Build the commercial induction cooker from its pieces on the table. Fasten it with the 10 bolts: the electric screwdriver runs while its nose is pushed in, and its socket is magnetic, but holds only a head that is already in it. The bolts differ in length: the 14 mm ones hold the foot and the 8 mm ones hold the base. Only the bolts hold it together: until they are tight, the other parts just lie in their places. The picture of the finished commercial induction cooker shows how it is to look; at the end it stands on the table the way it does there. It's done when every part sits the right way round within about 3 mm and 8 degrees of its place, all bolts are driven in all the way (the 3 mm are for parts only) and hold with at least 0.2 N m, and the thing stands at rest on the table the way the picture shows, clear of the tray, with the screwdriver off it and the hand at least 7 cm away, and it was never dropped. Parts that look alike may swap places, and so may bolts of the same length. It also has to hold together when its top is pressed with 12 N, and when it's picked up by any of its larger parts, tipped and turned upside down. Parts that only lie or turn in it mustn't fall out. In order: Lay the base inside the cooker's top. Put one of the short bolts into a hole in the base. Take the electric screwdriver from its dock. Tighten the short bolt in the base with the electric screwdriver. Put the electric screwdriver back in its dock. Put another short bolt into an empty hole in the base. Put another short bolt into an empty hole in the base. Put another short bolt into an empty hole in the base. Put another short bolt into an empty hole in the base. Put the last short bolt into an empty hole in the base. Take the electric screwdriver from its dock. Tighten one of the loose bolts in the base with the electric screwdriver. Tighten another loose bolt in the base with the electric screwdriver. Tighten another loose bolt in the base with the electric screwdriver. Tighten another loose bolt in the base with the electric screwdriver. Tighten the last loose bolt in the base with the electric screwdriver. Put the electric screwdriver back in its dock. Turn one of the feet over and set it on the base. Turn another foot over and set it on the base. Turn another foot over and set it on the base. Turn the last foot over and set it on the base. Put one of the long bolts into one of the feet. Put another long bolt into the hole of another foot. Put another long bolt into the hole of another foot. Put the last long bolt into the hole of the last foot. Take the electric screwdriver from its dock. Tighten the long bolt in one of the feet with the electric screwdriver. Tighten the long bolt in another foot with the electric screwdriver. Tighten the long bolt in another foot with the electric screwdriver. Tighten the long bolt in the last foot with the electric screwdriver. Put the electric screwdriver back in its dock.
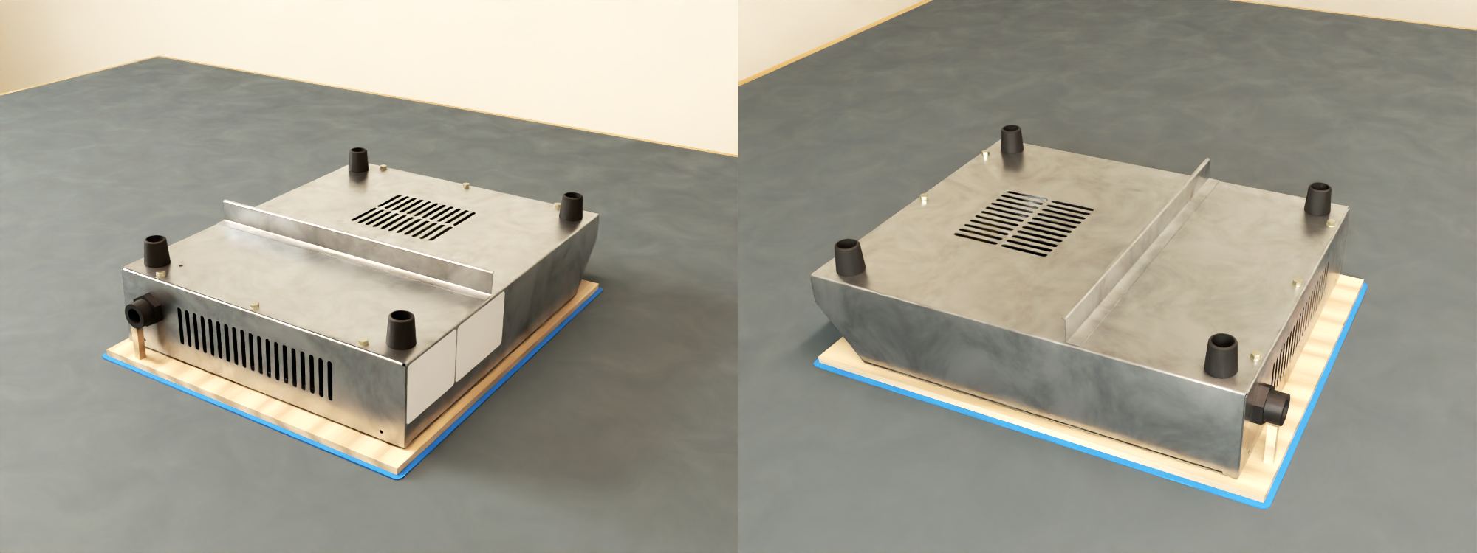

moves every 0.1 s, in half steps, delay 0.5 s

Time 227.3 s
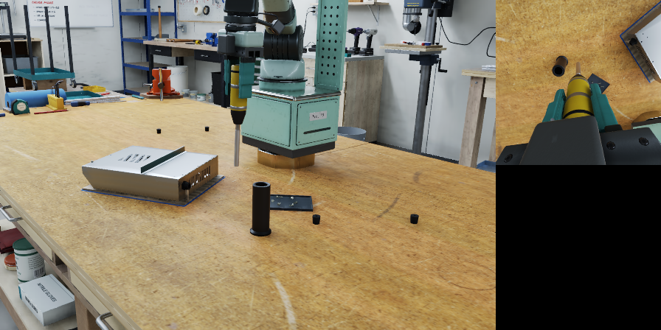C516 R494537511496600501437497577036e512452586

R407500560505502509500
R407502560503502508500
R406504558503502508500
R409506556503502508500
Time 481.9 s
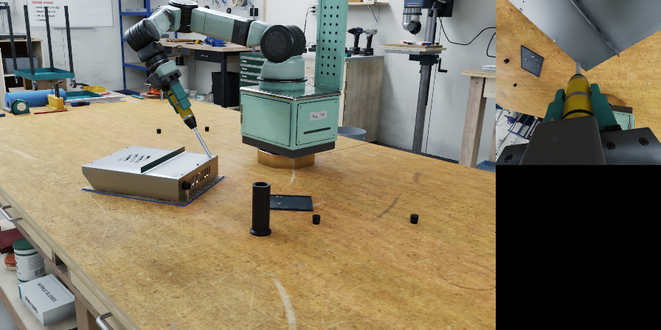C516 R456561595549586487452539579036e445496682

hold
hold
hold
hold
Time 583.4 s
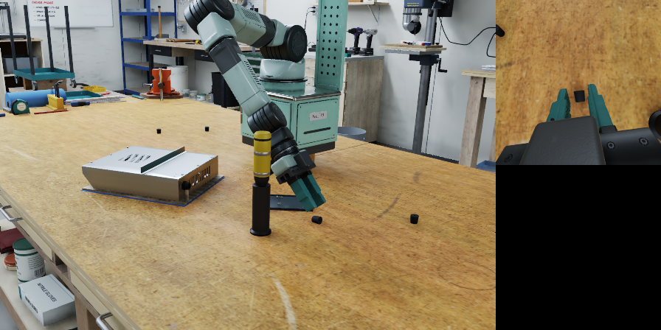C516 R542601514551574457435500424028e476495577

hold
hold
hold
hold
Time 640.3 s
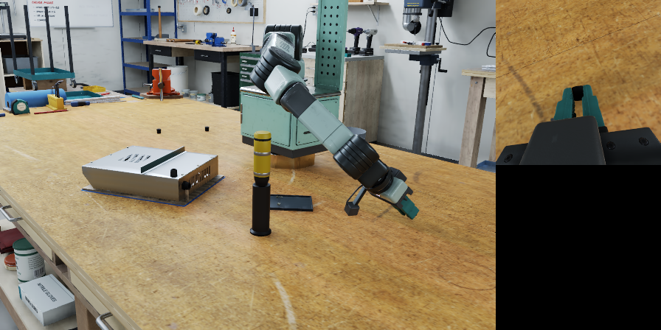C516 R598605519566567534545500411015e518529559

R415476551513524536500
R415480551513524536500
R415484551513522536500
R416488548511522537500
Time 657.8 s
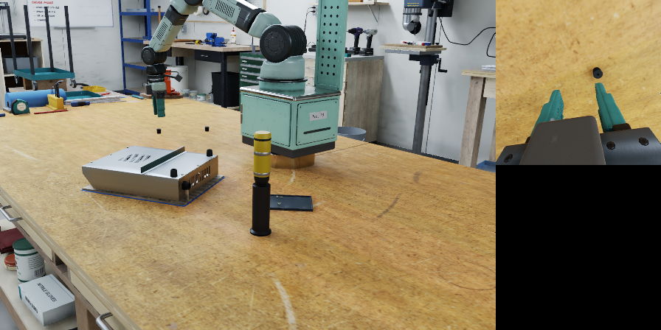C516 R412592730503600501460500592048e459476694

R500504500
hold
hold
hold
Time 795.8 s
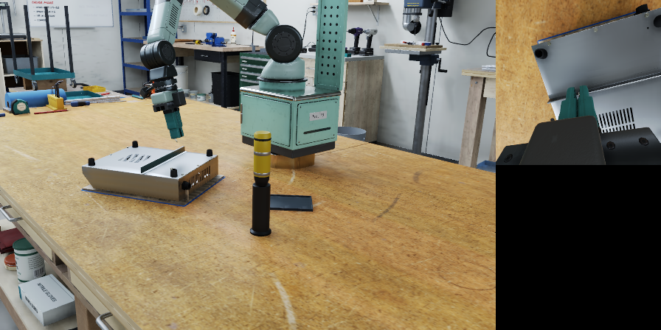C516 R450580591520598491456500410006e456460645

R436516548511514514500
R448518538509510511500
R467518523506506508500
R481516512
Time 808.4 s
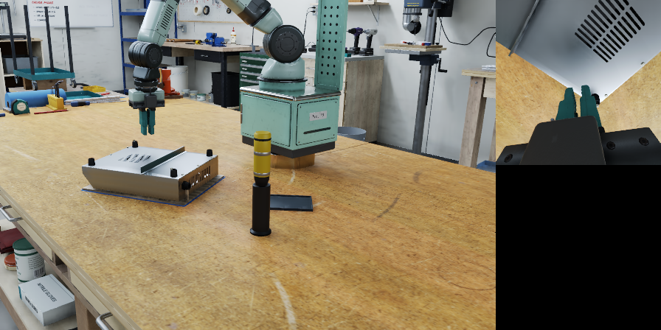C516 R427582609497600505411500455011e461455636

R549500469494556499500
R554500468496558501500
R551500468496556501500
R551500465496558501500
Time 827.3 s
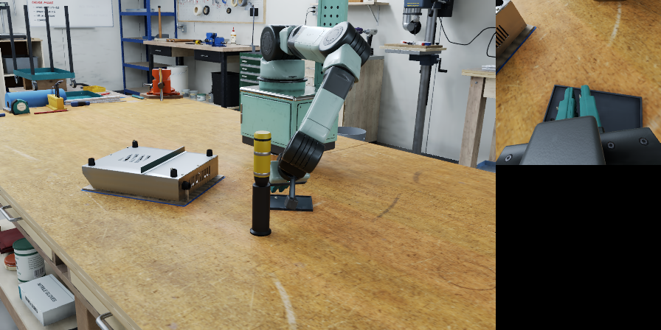C516 R521603552480562576597500525010e561515563

R503468498453504489500
R503470495447504488500e514392537
R502472493447506488500
R504474492449506489500
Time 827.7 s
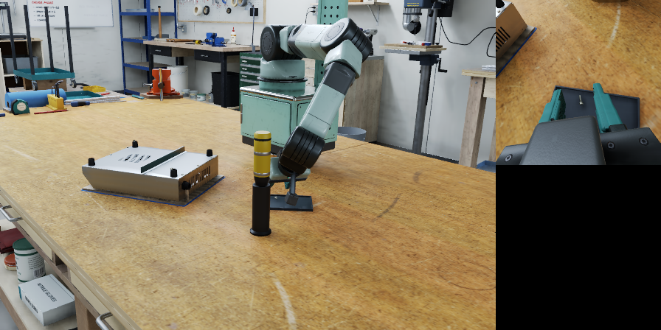C516 R521601552481565574597500525050e562511564

R504474492449508489500
R505474494449512489500
R502472493448516492500
R503472490452520494500
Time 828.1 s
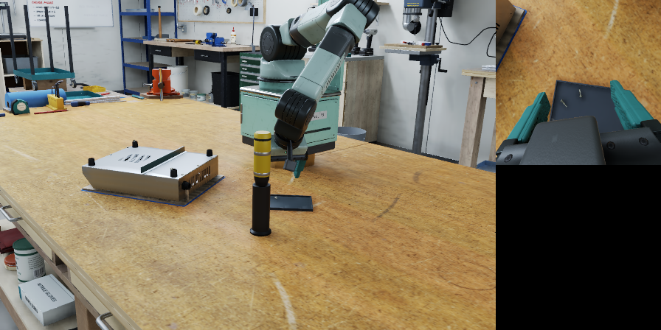C516 R521593551490588546597500523090e566484572

R504472489459522496500
R504474492469524499500
R503476495478524502500
R502482496487520500500
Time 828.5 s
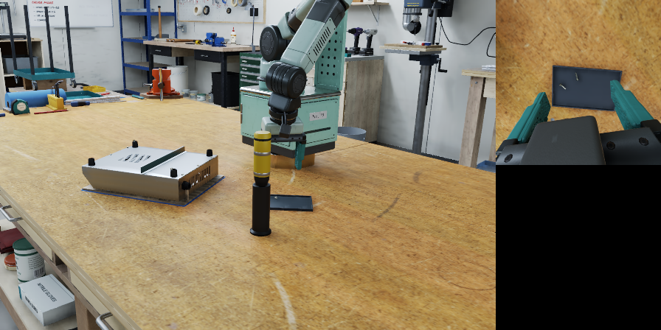C516 R522589550498599515598499517090e561468578

R503488495494514499500
R502494496497508500500
hold
hold
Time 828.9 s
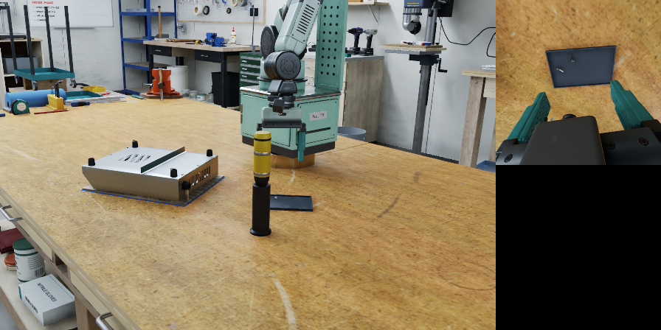C516 R523583548500599486600500502090e549453586

hold
hold
hold
hold
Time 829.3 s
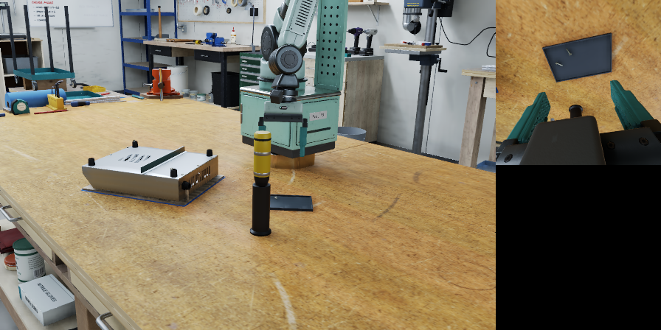C516 R523580547498598480600500491090e547450589

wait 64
R500500500500500500460
R498506501503500500460
R498516501506498501460
R501522502511496501460
R501526502521494501460
R498528504532490503465
R495528506542488502500
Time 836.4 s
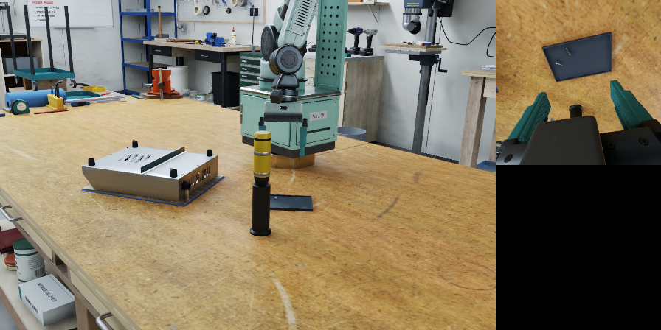C516 R523580547498598480600500491082e547450589

R495528509549486505500
R495526509551486506500
R495526509551486506500
R493524511552486505500
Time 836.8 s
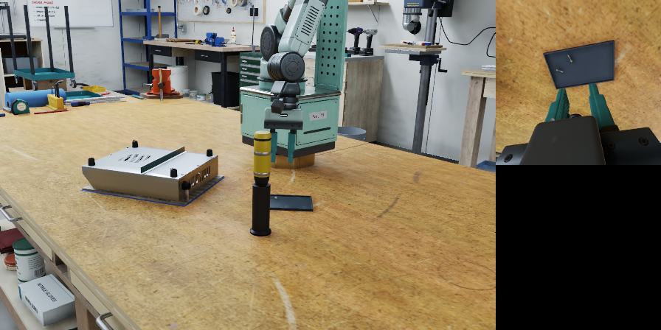C516 R523586548498600494600502496017e556459583

R493524511552486505500
R495524509551486503500
R497528510548486503500
R497530510548486503500
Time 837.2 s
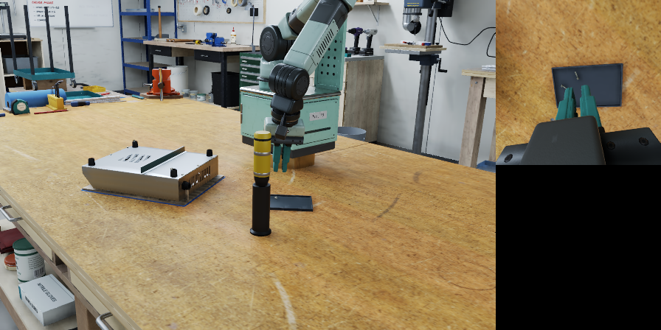C516 R522590550494597525600505505011e564472577

R496528508540488502500
R495528506532492503500
R497524502520494502500
R500520503
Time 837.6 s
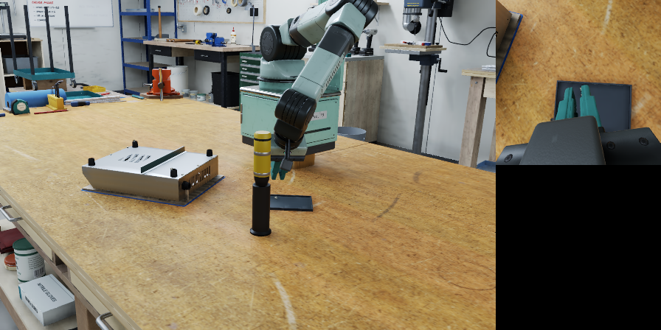C516 R521595551487581557598504517011e565491569

R501510502502500499500
R500506500
R499502498500500500500
R500500500
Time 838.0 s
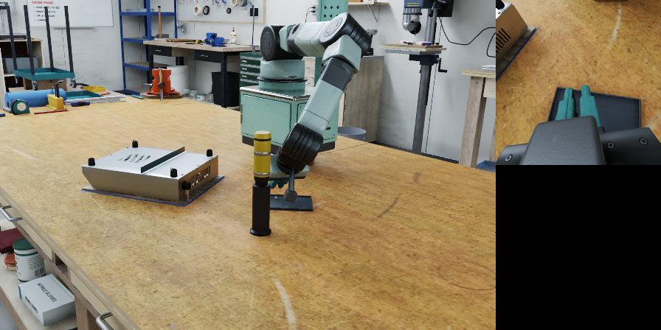C516 R520601553480563575597500525011e561510564

hold
hold
hold
hold
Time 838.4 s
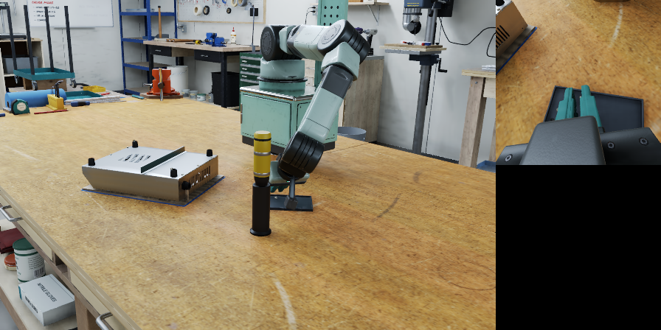C516 R520603553480561576597500526011e560514563

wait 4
R500504500
R500512500
R500516497
R500516497
R502514499
R500512500
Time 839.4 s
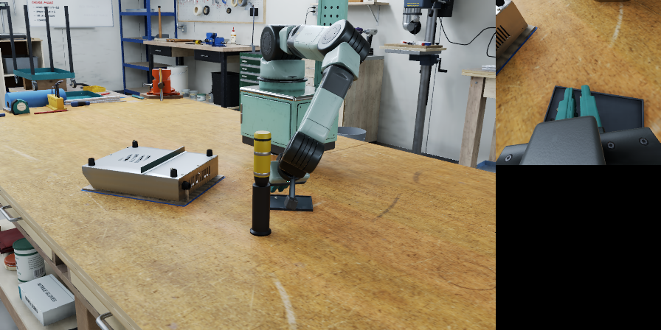C516 R520603553479561576597500526011e560514563

R500506500
R500502500
hold
hold
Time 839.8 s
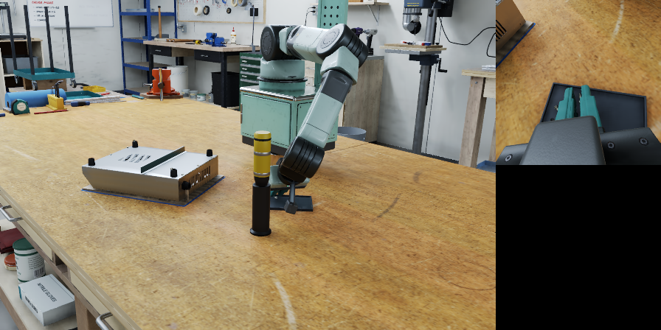C516 R520607553479561576597500526011e559517563

hold
hold
hold
hold
R500500500500500500489
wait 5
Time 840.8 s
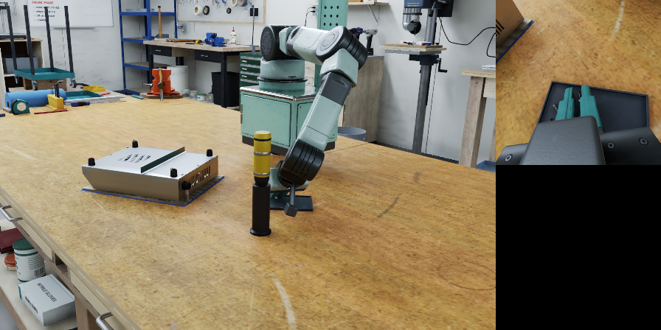C516 R520607553479561576597500526011e559517563

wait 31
R500498500
R500492500
R498476501
R495456504
R481442512496494498500
R463432527490486497500e529420518
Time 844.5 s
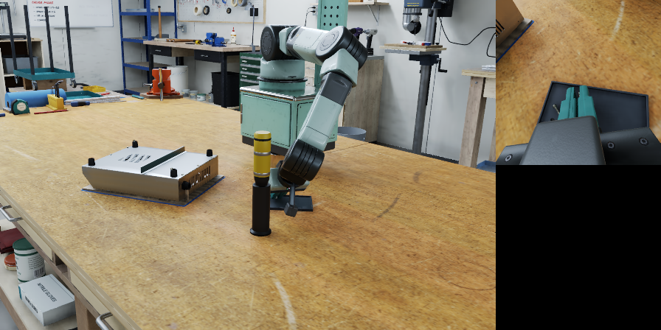C516 R520607553479561576597500526006e559517563

R442436540486480495500
R429442545482474494500
R420456544480470490500
R418466538480468490500
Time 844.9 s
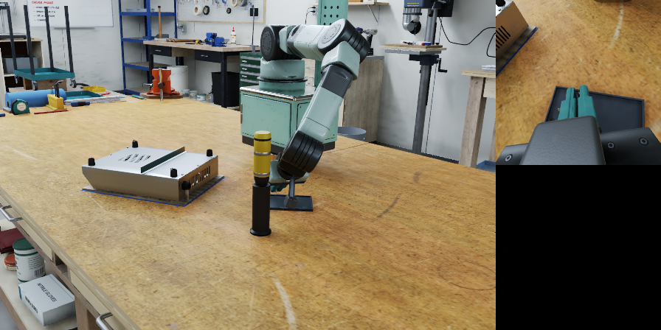C516 R519601553479562576596500527006e560513563

R416474535479468489500
R411478532480468488500
R408482526482468486500
R406482523482468486500
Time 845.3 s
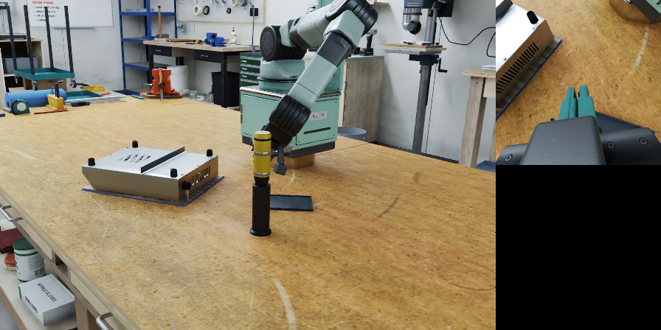C516 R507589561471571565591499541006e565495568

R406484520481470485500
R405488518482470484500
R407490514485470484500
R403492512486472483500
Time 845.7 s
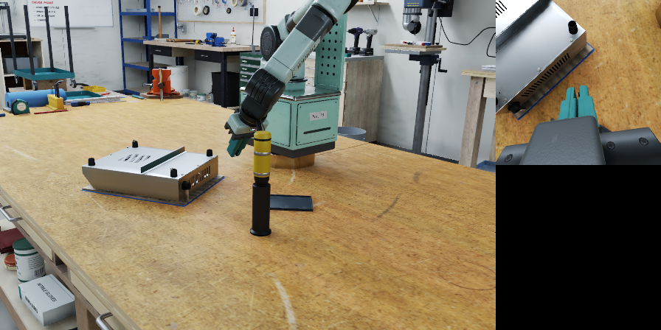C516 R489584569466582546579499561006e559478571

R402494508488472481500
R404496504488472481500
R402496501488472481500
R403498499491474482500
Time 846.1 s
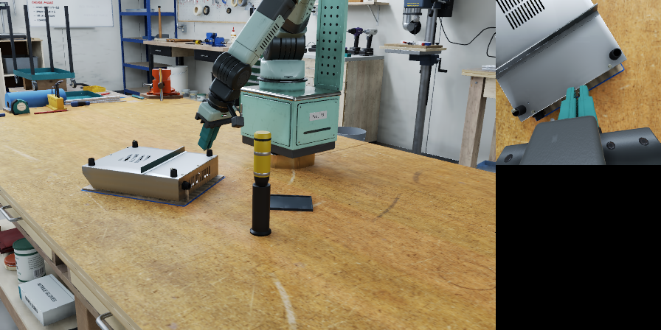C516 R470581573467590528564500577006e539465574

R402502498492474481500
R404504494492474481500
R398504493492474481500
R403502492494476482500
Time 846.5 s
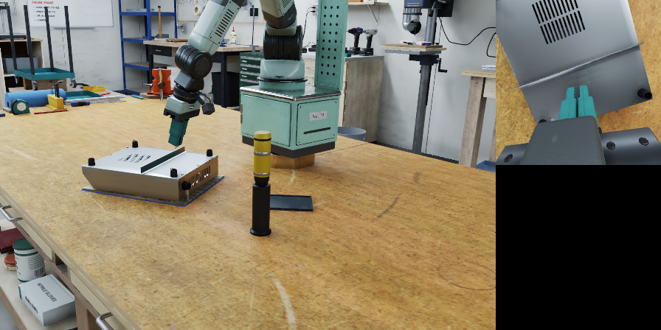C516 R450580574476596514547499588006e510457582

R401506494494476482500
R400508489496476482500
R406510487498478484500
R414512484497480487500
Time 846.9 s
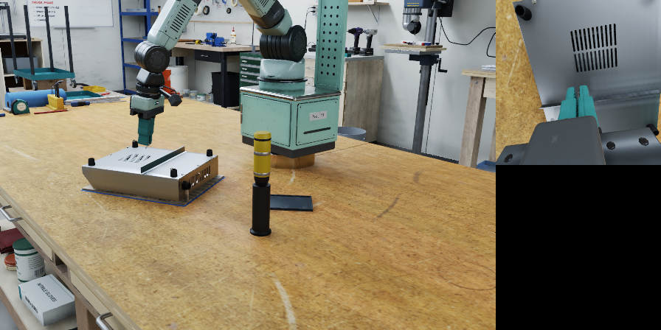C516 R429580573488599505529499596006e485458593

R425514488499484488500
R440516491498488491500
R457516493499492496500
R476514496499496498500
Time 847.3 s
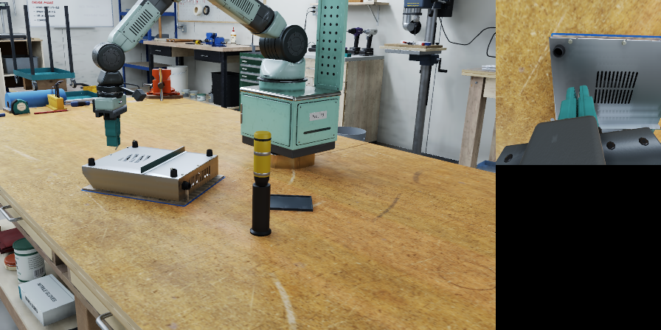C516 R406582571502600501510499599006e463474602

R490510497
hold
hold
hold
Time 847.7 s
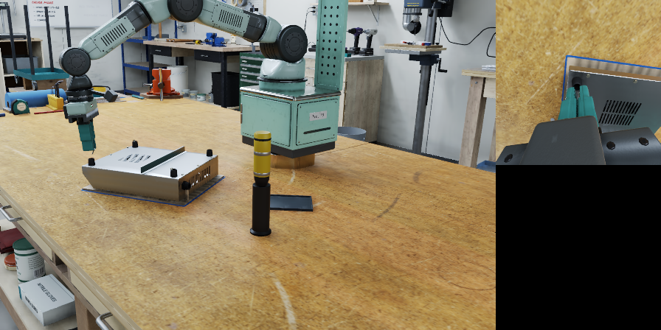C516 R393585569509600500501500600006e453491604

hold
hold
hold
hold
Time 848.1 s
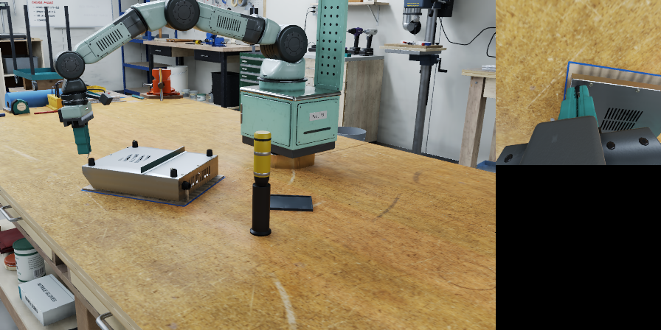C516 R392586569509600500500500600006e452493604

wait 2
R503502500
R507502499
R510502497
R512504499
R507504499
R506506501
R503510500
R500512500
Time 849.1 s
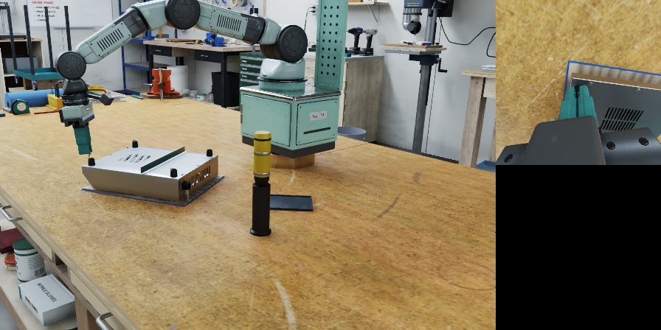C516 R393586569509600500500500600006e453493603

R498510501
R498506501
R500506500
hold
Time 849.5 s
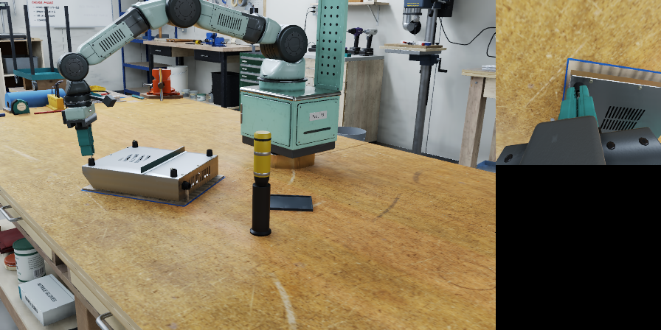C516 R394587569509600500500500600006e453491603

hold
R500502500
hold
R500500500
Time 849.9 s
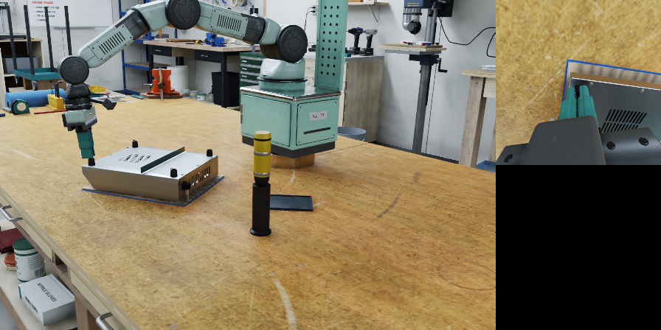C516 R394589569509600500500500600006e453493603

hold
hold
hold
hold
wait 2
